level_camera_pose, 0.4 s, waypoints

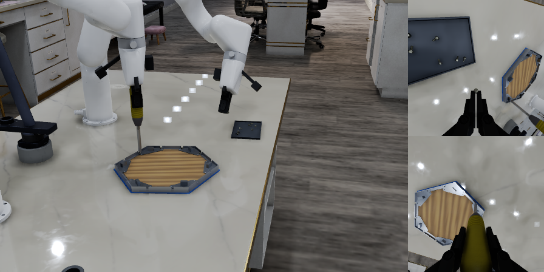R -204 430 1301, 0 100 1, -23 -1 97, 34. L 60 525 1482, -23 87 -44, -25 -49 -84, 2. Camera 620, -1 39 92, 100 2 0
R449608575500600501477499597034 L515631621477587456475451416002

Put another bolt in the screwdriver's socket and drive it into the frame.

R449607575500600500477500597000 L502631619479575438427445458000
